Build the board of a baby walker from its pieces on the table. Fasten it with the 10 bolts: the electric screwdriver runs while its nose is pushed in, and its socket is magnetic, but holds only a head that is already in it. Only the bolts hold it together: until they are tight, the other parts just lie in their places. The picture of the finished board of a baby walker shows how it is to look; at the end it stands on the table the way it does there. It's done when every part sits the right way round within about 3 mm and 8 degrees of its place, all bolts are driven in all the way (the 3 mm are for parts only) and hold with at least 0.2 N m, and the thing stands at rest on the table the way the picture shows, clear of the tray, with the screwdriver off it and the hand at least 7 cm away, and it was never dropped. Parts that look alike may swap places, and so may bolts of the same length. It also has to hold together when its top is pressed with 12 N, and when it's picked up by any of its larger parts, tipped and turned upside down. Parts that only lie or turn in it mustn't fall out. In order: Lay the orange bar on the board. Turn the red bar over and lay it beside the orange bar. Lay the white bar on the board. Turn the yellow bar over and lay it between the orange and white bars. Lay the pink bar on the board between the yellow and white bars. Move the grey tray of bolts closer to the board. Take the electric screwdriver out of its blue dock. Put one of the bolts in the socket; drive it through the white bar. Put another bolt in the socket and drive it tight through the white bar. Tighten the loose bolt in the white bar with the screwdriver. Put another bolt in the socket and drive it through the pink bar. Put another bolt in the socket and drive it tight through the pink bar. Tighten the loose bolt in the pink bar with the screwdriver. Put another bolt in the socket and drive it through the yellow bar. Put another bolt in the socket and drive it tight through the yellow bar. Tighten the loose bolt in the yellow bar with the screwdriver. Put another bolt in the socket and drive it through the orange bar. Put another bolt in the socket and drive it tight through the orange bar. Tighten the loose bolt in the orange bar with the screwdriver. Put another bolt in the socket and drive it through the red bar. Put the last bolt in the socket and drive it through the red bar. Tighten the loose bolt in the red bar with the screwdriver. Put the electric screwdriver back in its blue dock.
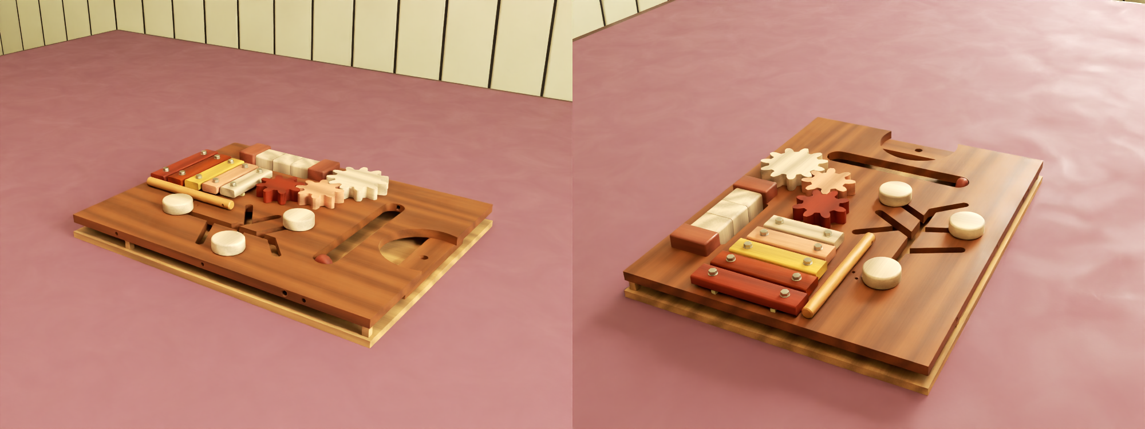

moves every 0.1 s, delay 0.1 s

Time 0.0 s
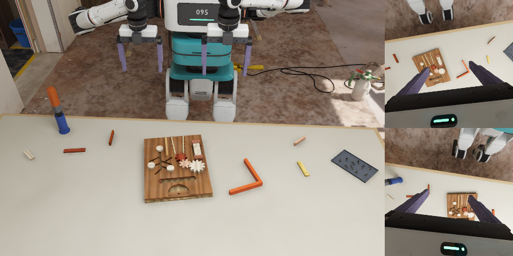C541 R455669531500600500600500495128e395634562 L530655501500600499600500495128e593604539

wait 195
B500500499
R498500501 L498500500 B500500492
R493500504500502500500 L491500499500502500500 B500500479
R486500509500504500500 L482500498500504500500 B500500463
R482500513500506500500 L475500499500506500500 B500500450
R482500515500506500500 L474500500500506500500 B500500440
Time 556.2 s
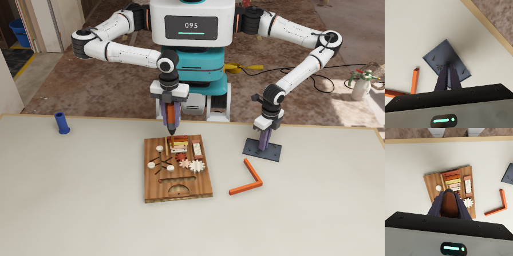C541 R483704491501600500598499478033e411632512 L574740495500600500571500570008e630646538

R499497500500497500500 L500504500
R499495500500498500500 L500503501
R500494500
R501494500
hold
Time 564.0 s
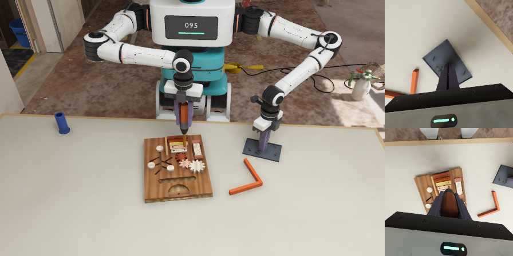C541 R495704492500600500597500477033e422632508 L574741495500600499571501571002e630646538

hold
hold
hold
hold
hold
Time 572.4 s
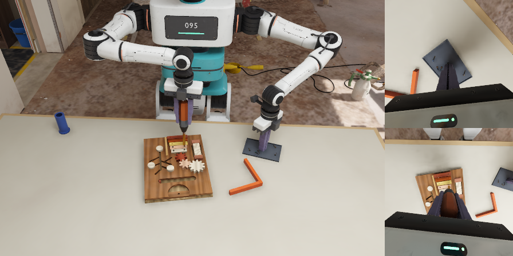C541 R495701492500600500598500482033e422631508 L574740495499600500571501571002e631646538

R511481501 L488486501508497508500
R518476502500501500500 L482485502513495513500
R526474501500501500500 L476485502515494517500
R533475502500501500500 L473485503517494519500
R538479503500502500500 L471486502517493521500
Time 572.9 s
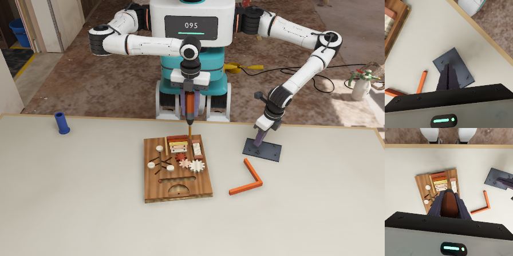C541 R504690493500600500598500480033e434624507 L565732496477595520565500576002e629646535

R542483504 L469488502517493522500
R539486503500502499500 L469492502516493523500
R533489502 L468494501515493523500
R523493500 L467494500515493523500
R514497499499500500500 L467493498515493523500
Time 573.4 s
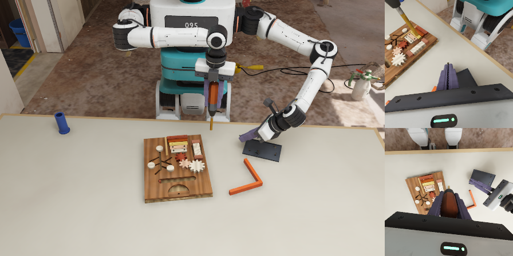C541 R524683494500600501597500478033e452621507 L548727497438567540554500584002e623655530

R507500499 L469492497514492524500
L470492498513492524500
R500499500 L472492498511493523500e483526495
L475492497510494521500
L482494497507495516500
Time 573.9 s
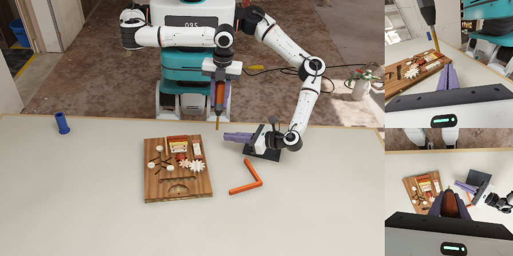C541 R527683494500600500597500478033e454621508 L532722495412523542543500590002e614670526

L488496499505497510500
L493498500503498505500
L497499500501499502500
hold
hold
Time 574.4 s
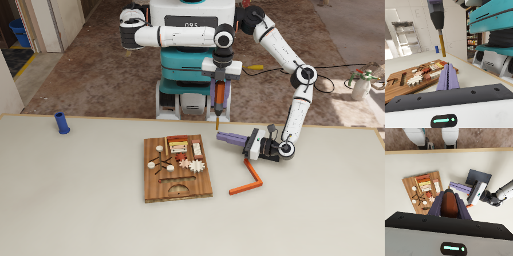C541 R527683494500600500597500477033e454621508 L527721494408507539539499592002e611674527

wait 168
R501500501
R502503503
R503506504
R504507503
R504506502
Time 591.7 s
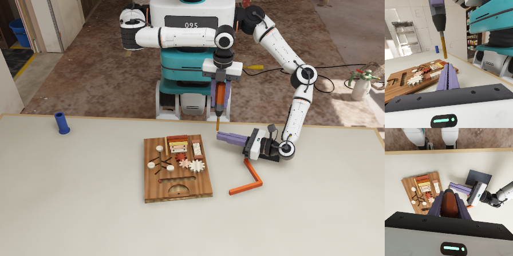C541 R528685495500600500597500477033e455622507 L527721494408508539539499592002e611674527

R502505501
R501504501
R500504501
R500504501
R499504501
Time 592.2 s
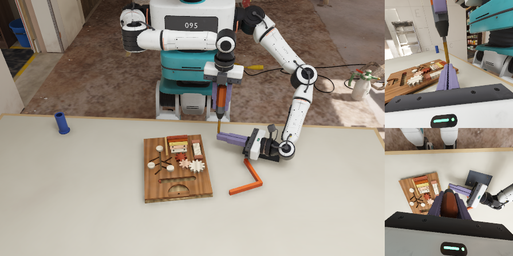C541 R529688495500600500597500477033e455624507 L527721494408508539539499592002e611674527

R499505501 L499497500
R499505501
hold
hold
L500497500500500502508
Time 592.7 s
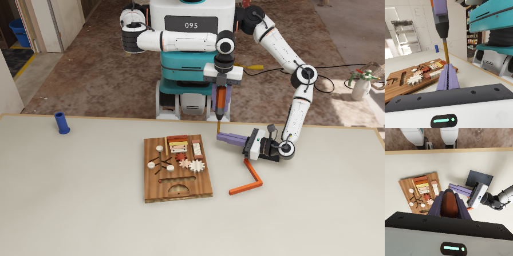C541 R529689495500600500597500477033e455624507 L527721495408509539539499592002e611674527

R500501500
R500500500
R500499500
R500499500
R500499500
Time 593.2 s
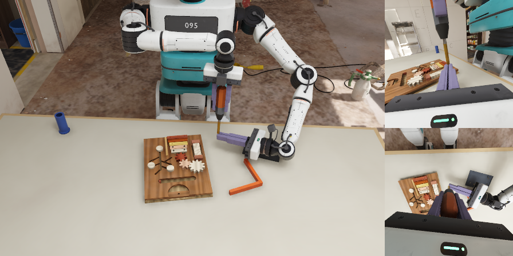C541 R529689495500600500597500477033e455624507 L527721494408508539539500592002e611674527

R500499500
hold
hold
hold
hold
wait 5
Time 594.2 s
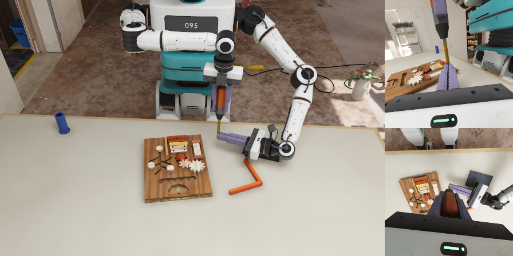C541 R529688495500600500597500477033e455624507 L527721495408507539539500592002e611674527

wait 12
L500500500500500500514
L500500500500500500508
hold
hold
hold
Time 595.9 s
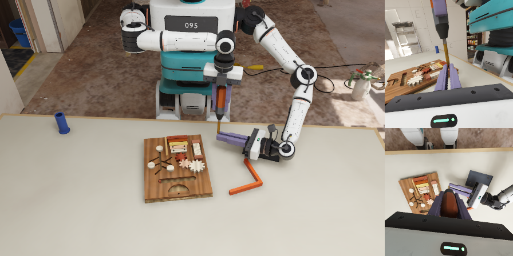C541 R529689495500600500597500477033e455624507 L527721494408507539539500592010e611674527

L503500499
L506500498500500499500
R497497500 L509500497499500497500
R492497500 L512501496498499494500
R483498500 L512503496495497488500
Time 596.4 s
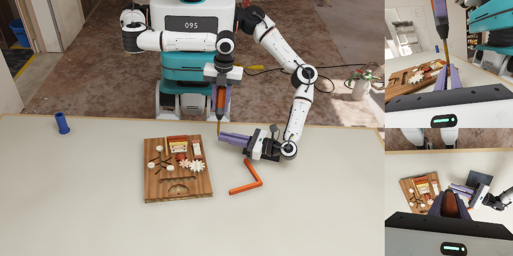C541 R528688495500600500597500478033e453624507 L530721493408510539539499592010e613672527

R474501500 L512505497493496482500
R464503500 L511507499492494477500
R457505500 L511508500492492474500
R455507502 L512508500493489473500
R457509504e458502505 L513508499494487473500
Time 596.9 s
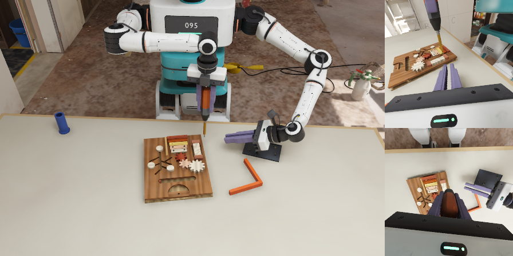C541 R510690495500600499597500477033e433626506 L536724492417550525528498596010e627656536

R464510502 L514507499495484472500e515470515
R473509500 L515506499497482472500
R483508499 L515505499499480473500
R492506499 L515506499502478474500
R498503500 L517505499504475474500
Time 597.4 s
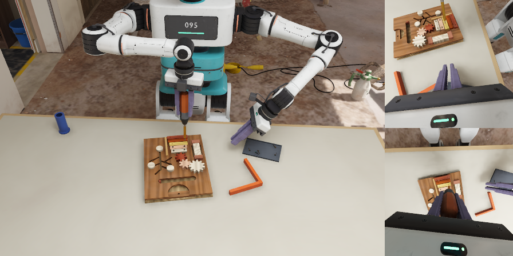C541 R495696496500600500597500477033e421627509 L544728492449586498494498600010e632644539

L518504500506473474500
R500499500 L518504502509470475500
L518504504511467476500e475494464
L517503505513465479500
L515503506515463482500
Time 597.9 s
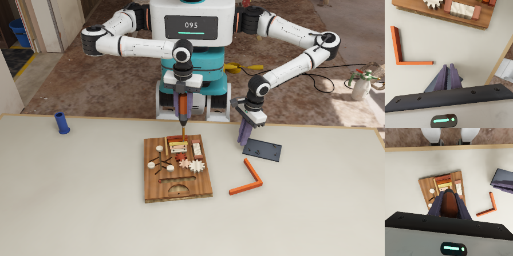C541 R494697496500600500597500477033e421627509 L553731492495600498441499581010e621641524

L512504508517462486500
L509505508517462489500
L507505508515461493500
L505504507514462495500e498505498
L504505505511467497500
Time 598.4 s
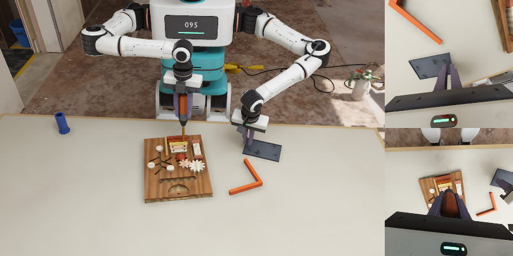C541 R494697496500600500597500478033e421628509 L560733496506595532402499520010e614644517

L503506503508473499500
L502507502504482500500
L501507501502491500500
hold
hold
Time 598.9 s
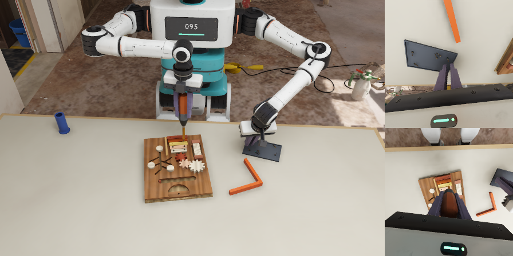C541 R494697496500600500597500477033e421628509 L561737498494590542401501484010e615647518

hold
hold
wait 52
L500501500
R501500502 L500503498
R502502503 L500504497
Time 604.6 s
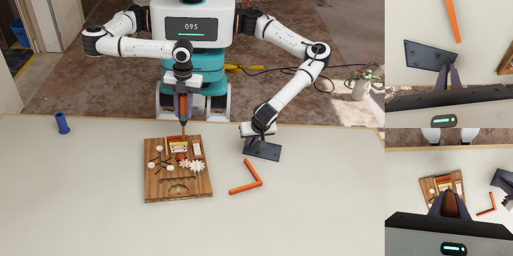C541 R495697496500600500597500477033e421628509 L561737497494591542401501484010e615647518

R503504503 L500505497
R502504502 L500505498
R501503501 L500505499
R500502500 L500504500
R501501501 L500503500
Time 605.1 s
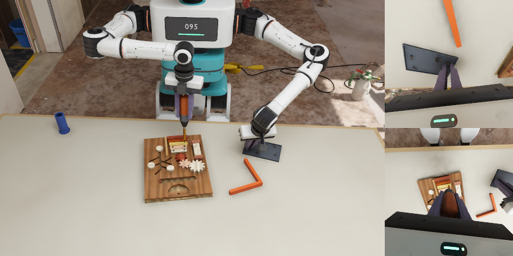C541 R495699497500600500597500478033e422630508 L561740496494591542401501484010e614649517

R500500501 L500502500
R499500500
hold
R500499499
R501498499
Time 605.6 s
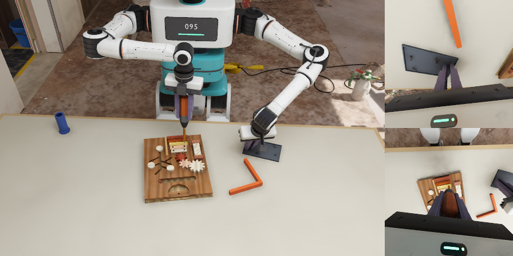C541 R495700497500600500597500477033e422630508 L561740496494591542401501484010e614649517

R500498501
hold
R499499501
R500500500
hold
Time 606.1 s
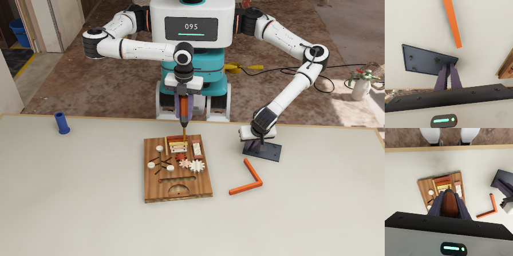C541 R495700497500600500597500477033e421630508 L561740496494591542401501484010e614649517

hold
hold
hold
hold
hold
hold
R500499500
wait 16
L500500500500500500497
R501500500
hold
R500501499 L500500501500500500497
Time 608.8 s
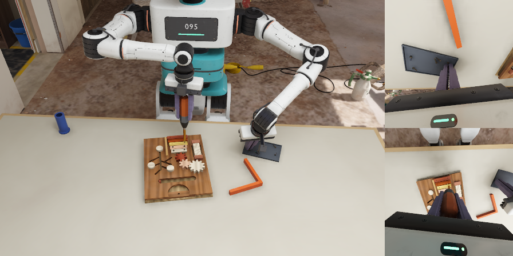C541 R495701497500600500597500478033e422630508 L561740496494591542401501484004e614649517

R499502499
R499502499
R500501499
R501500500
R502500502 L500500500500500500508
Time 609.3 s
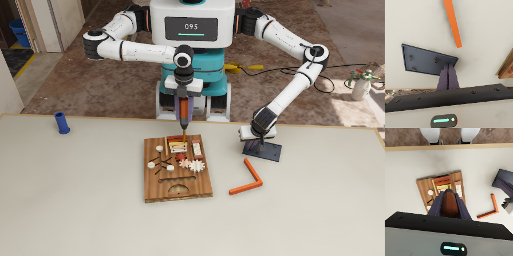C541 R495702496500600500597500477033e422631508 L561740496494591542401501484002e614649518

R500500503
R499500503
R498500500
R498500498
R500500498
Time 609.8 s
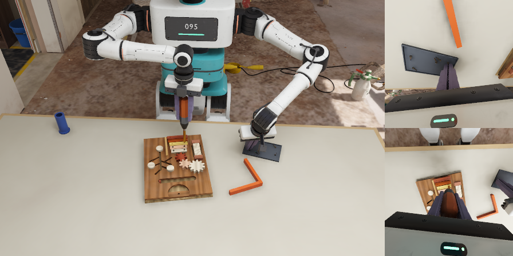C541 R495702497500600500597500478033e421631508 L561740496494591542401501484003e614649518

R502499499
R502499500
R501499501
R499499501
hold
